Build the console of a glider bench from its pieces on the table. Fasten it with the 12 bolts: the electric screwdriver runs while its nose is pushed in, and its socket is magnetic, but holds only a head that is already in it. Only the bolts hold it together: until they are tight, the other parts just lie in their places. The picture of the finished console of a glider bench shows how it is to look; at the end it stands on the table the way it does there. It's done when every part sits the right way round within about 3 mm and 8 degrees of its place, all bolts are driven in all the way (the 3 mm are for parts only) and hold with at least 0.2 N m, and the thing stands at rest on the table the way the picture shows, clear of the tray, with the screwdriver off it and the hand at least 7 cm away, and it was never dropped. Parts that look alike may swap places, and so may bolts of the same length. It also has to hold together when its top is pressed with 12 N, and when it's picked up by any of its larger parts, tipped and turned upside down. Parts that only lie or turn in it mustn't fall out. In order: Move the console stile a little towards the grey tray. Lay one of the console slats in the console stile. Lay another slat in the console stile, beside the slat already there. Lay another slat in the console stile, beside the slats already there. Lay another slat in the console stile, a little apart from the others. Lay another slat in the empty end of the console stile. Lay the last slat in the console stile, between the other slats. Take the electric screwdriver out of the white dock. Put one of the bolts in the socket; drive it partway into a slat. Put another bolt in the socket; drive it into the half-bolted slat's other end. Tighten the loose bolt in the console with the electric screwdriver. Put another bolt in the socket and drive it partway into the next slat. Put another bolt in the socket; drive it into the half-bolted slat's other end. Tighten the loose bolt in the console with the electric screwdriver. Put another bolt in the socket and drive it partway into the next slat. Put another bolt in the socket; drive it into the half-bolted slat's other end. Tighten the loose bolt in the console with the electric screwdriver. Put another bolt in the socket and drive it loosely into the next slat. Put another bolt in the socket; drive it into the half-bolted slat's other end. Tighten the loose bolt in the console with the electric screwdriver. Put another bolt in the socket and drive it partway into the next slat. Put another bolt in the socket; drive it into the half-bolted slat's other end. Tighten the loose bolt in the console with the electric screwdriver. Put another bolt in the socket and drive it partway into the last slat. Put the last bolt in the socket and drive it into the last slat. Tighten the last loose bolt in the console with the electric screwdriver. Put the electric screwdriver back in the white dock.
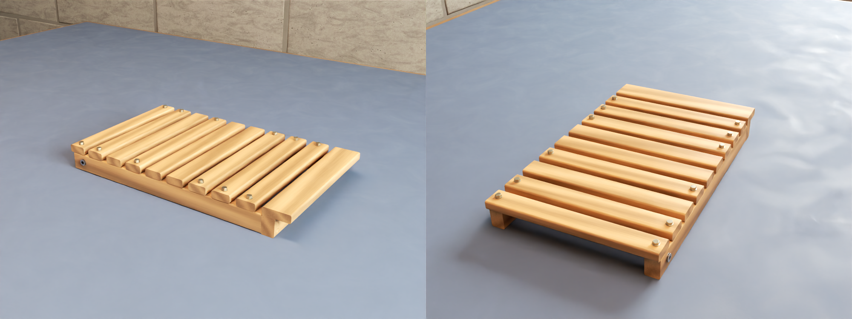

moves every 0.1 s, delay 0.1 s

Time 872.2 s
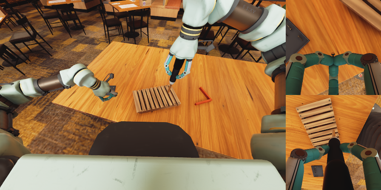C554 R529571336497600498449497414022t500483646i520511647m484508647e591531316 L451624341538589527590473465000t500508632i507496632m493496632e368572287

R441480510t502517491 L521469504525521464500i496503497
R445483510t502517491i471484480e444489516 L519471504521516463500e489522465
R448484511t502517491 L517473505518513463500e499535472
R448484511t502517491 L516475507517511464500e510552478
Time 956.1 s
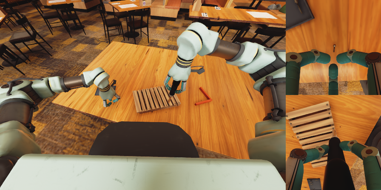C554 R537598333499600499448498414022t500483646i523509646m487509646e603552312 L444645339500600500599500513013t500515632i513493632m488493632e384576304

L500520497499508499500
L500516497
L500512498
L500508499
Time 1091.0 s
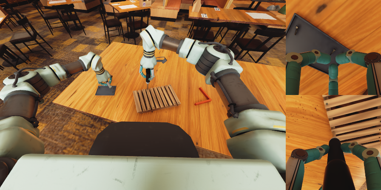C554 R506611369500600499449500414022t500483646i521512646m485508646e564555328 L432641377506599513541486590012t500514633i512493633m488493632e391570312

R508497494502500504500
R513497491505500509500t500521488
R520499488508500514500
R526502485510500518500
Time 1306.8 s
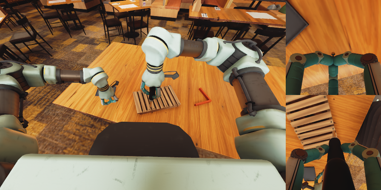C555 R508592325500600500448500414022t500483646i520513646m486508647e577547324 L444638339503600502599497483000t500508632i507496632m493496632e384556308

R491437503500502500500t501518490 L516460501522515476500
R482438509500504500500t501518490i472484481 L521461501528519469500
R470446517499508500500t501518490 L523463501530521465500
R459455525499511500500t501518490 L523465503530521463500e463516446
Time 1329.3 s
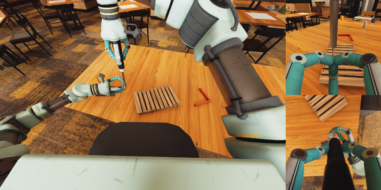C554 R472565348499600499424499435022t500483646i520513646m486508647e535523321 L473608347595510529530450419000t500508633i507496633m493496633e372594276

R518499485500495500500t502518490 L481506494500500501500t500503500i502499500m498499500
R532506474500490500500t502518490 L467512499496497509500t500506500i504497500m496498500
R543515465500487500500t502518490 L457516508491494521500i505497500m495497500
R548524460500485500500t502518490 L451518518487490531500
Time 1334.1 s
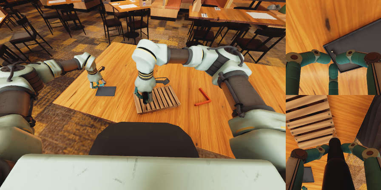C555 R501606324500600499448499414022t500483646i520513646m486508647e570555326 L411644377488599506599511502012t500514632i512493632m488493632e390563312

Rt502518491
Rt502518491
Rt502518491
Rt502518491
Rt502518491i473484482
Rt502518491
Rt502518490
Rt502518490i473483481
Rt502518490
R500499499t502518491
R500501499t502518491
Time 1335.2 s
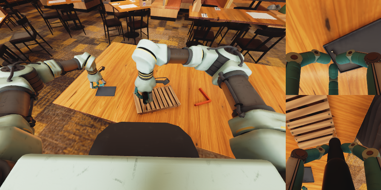C555 R501606324500600499448499414022t500483646i520513646m486508647e570555326 L411644377488599506599511502012t500514632i512493632m488493632e390563312

Rt502518491
R500501498t502518491
Rt502518490
R501501498t502518490
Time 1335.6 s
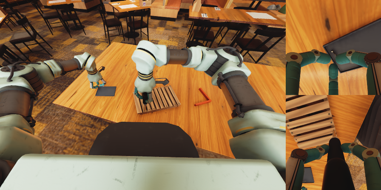C555 R500607324500600499448499414022t500483646i520513646m486508647e570556326 L411644377488599506599511502012t500514632i512493632m488493632e390563311

R501501499t502518490
R501502499t502518491i473484482
R501502499t502518491
R501503498t502518491
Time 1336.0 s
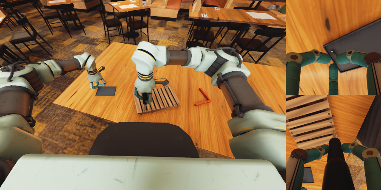C554 R500607324500600499448499414022t500483646i520513646m486508647e570557326 L411644377488599506599512502012t500514632i512493632m488493632e390563312

Rt502518491
Rt502518490
R501502499t502518490
Rt502518491
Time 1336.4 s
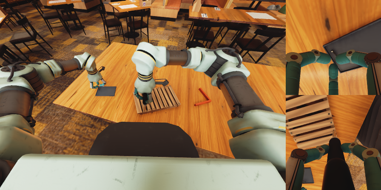C555 R500608324500600499448499414022t500483646i520513646m486508647e570557326 L411644377488599506599511502012t500514632i512493632m488493632e390563312

Rt502518491
Rt502518491
Rt502518490
Rt502518490
Rt502518490
Rt502518490
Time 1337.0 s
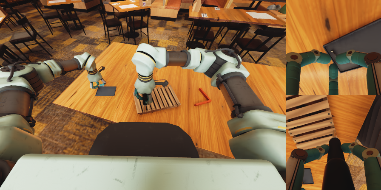C555 R500609324500600499448499414022t500483646i520513646m486508647e570557326 L411644377488599506599511502012t500514632i512493632m488493632e390563312

Rt502518491
Rt502518491
Rt502518491
Rt502518490
Rt502518490
R501498499t502518490
R500499500t502518490
R500500500t502518491
R500501500t502518491
R501501499t502518490
R501501499t502518490
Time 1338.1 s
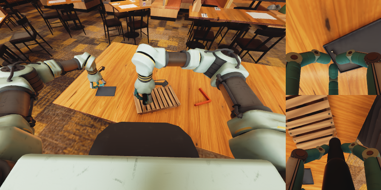C555 R500610324500600499448499414022t500483646i520513646m486508647e569558326 L411644377488599506599511502012t500514632i512493632m488493632e390563312

Rt502518490
Rt502518490
Rt502518491
Rt502518491
Rt502518491
Rt502518490
Rt502518490
Rt502518490
Rt502518491
Rt502518491
Rt502518490
Rt502518490
Rt502518490
Rt502518491
Rt502518491
Rt502518490
R501499500t502518490
R502500500t502518490
R503500501t502518491
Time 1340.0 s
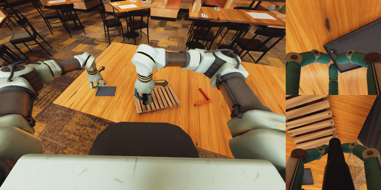C554 R500610324500600499448499414022t500483646i520513646m486508647e570558326 L411644377488599506599511502012t500514632i512493632m488493632e390563312

Rt502517491
R503499500t502517491
Rt502517491
Rt502517491
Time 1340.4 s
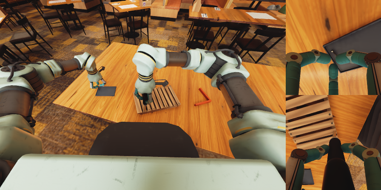C555 R501610325500600498448499414022t500483646i520513646m486508647e570558326 L411644377488599506599512502012t500514632i512493632m488493632e390563312

Rt502517491
Rt502517491
Rt502517491m524491485
Rt502517491
Rt502517491
Rt502517491
Rt502517491
Rt502517491
Rt502517491
Rt502517491
Rt502517491
Rt502517491
R500499498t502517491
R499499497t502517491
R499500497t502517491
R500501497t502517491
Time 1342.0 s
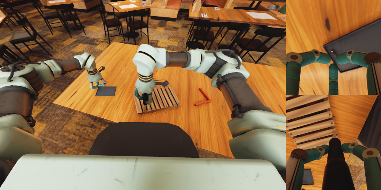C555 R500610324500600499448499414022t500483646i521513646m486508646e570558326 L411644377488599506599512502012t500514632i512493632m488493632e390563312

R500502497t502517491
R501503497t502517491
R501503497t502518491
R501503498t502518491
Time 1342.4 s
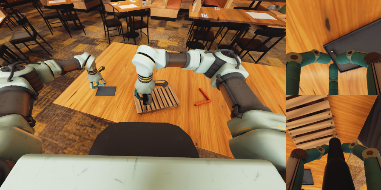C554 R500610324500600499448500414022t500483646i521513646m486508646e570558326 L411644377488599506599511502012t500514632i512493632m488493632e390563312

R502503498t502518491
Rt502518491
Rt502518491
R501503499t502518491
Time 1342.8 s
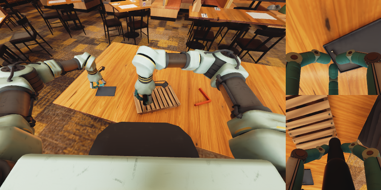C554 R500611324500600500448500414022t500483646i521513646m486508646e570559326 L411644377488599506599511502012t500514632i512493632m488493632e390563312

Rt502518491
Rt502518491
Rt502518491
Rt502518491
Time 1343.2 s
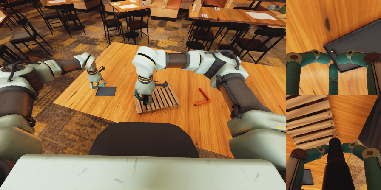C554 R500611324500600499448500414022t500483646i521513646m486508646e570559326 L411644377488599506599511502012t500514632i512493632m488493632e390563312

Rt502518491
Rt502518491
Rt502518491
Rt502518491
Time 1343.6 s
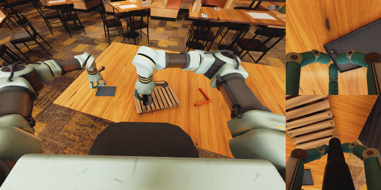C554 R500611324500600499448500414022t500483646i521513646m486508646e570559326 L411644377488599506599511502012t500514632i512493632m488493632e390563312

Rt502518491m523490486
Rt502518491
Rt502518491
Rt502518491
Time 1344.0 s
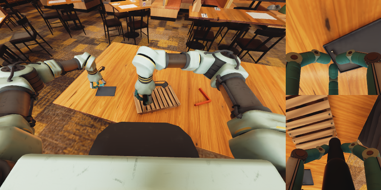C554 R500611324500600499448499414022t500483646i521513646m486508646e570559326 L411644377488599506599511502012t500514632i512493632m488493632e390563312

Rt502518491
Rt502518491
Rt502518491
Rt502518491
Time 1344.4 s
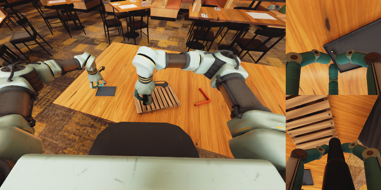C554 R500611324500600499448499414022t500483646i521513646m486508646e570559326 L411644377488599506599511502012t500514632i512493632m488493632e390563312

Rt502518491
Rt502518491
R502500499500500501500t502518491
R503497499500500502500t502518491
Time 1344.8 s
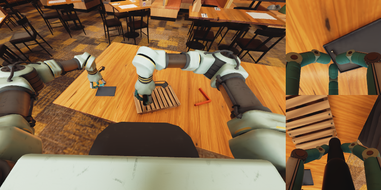C554 R500611324500600499448499414022t500483646i521513646m486508646e570559326 L411644377488599506599511502012t500514632i512493632m488493632e390563312

R508496499500500506500t502518491i472485482
R516497499499500512500t502518491
R524499499499500518500t502518491
R529501499499500522500t502518491
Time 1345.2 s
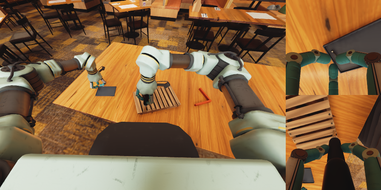C555 R504611324489599499449493414022t500483646i520513646m486507646e580563323 L411644377488599506599511502012t500514632i512493632m488493632e390563311

R531503500499500523500t502518491i472484482
R531504501498500524500t502518490i472484481m523491486
R528504501498500521500t502518490
R523501501499500517500t502518490
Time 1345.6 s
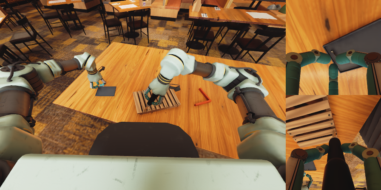C555 R512612325466594497452481414022t500483646i520513646m486507646e600575311 L411644377488599506599512502012t500514632i512493632m488493632e389563312

R516494500t502518491
R508486499500500502500t502518491i473484482
R498478498500500493500t502518490
R486472498501500485500t502518490
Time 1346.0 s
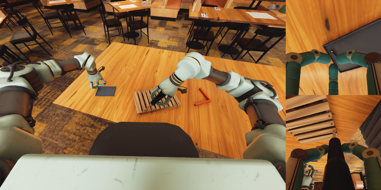C554 R517610325457590497454475415022t500483646i520513646m486507646e605576307 L411644377488599506599512502012t500514632i512493632m488493632e389563312

R476471497501500479500t502518490
R469473497501500476500t502518490
R466478496501500475500t502518491
R464484497502500476500t502518491
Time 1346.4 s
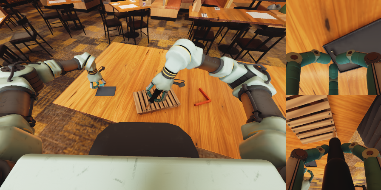C555 R508601324482598498450489414022t500483646i520513646m486507646e587560321 L411644377488599506599512502012t500514632i512493632m488493632e390563312

R471490496502500480500t502518491
R482494497t502518490
Rt502518490
Rt502518491
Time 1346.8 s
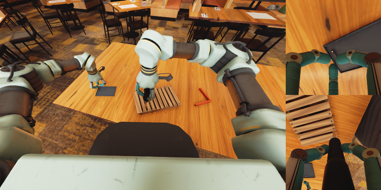C555 R501599324500600499449499414022t500483646i520513646m486507646e571550326 L411644377489599506599511502012t500514632i512493632m488493632e390563312

Rt502518491
R501498499500500500500t502518491
Rt502518490
Rt502518490m523492486
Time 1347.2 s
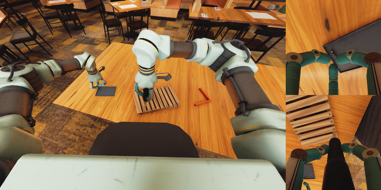C555 R501599324500600499449499414022t500483646i520513646m486507646e570550326 L411644377488599506599512502012t500514632i512493632m488493632e390563312

Rt502518490
Rt502518491
Rt502518491
Rt502517491
Rt502518490
Rt502518490
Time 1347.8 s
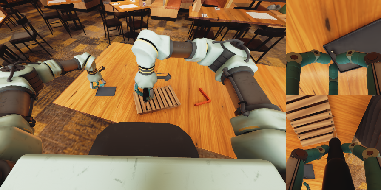C555 R501599324500600499449499414022t500483646i520513646m486508646e570550326 L411644377488599506599511502012t500514632i512493632m488493632e390563312

Rt502518491
Rt502517491
Rt502517491
Rt502517491
Rt502518491
Rt502518491
Rt502517490
Rt502517490
Rt502518490
Rt502517491
Rt502517491
Rt502517491
Rt502517491
Rt502517491
Rt502517491
Rt502517491
Rt502517491
Rt502517491
Rt502517491
Rt502517491
Rt502517491
Rt502517491
Rt502517491
Rt502517491
Rt502517491
Rt502517491
Rt502517491
Rt502517491
Rt502517491
Rt502517491
Rt502517491
Rt502517491
Rt502517491
Rt502517491
Rt502517491
Rt502517491
Rt502517491
Rt502517491
Rt502517491
Rt502517491
Rt502517491
Rt502517491
Rt502517491
Rt502517491i473483482
Rt502517491
Rt502517491
Rt502517491
Rt502517491
Rt502517491
Rt502517491
Rt502517491
Rt502517491
Rt502517491
Rt502517491
Rt502517491
Rt502517491
Rt502517491
Rt502517491
Rt502517491
Rt502517491
Rt502517491
Rt502517491
Rt502517491
Rt502517491
Rt502517491
Rt502517491
Rt502517491
Rt502517491
Rt502517491
Rt502517491
Rt502517491
Rt502517491
Rt502517491
Rt502517491
Rt502517491i472484481 L500499499500500501500
Rt502517491 L497507499497501502500
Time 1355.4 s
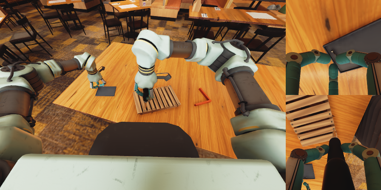C555 R501599324500600499449499414022t500483646i521513646m486508646e570550326 L411644377488599506599512502012t500514632i512493632m488493632e390563312

Rt502517491 L494515500494501503500
Rt502517491 L494520500494501502500
Rt502517491 L496520500496501501500
Rt502517491 L498515499
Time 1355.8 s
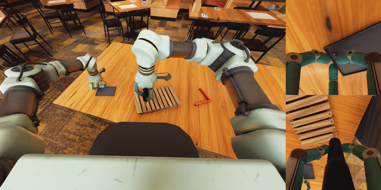C555 R501600324500600499449499414022t500483646i520513646m486508646e570550326 L409651377486599500599514500012t500514632i512493632m488493632e394567314

Rt502517491 L499510499
R501497498t502517491 L500506499
Rt502517491 L501506499
Rt502517491
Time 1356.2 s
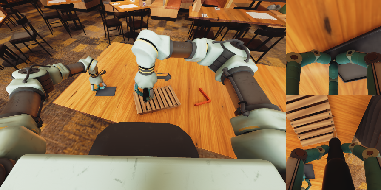C554 R501599324500600499449499414022t500483646i520513646m486508646e570550326 L409653378486599500599514500011t500513632i512493632m488493632e395569315

Rt502517491m523492486 Li500500501
Rt502517491 Lt500501501
Rt502517491
Rt502517491 Lt500496501i497502501m503502501
Rt502517491 L501502498
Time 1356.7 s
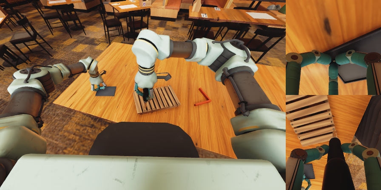C554 R501599324500600499449499414022t500483646i520513646m486508646e570550326 L409653378486599500599514500009t500512632i511493632m489493632e396569315

Rt502517491 Lt500496501i497502501m503502501
Rt502517491 Lt500496500i497502501m503502501
Rt502517491 Lt500496500i497502501m503502501
Rt502517491 Lt500500499i500501500m499500500
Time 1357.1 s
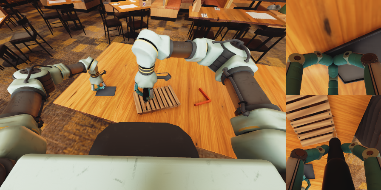C554 R501599324500600499449499414022t500483646i520513646m486508646e570550326 L409653378486599500599514500001t500507633i507495632m492495632e396569315

Rt502517491 Lt500499498i498502498m502502498
Rt502517491 Lt500498498i497503497m504503497
Rt502517491 L501497498i497502498
Rt502517491 L501487498t500497498
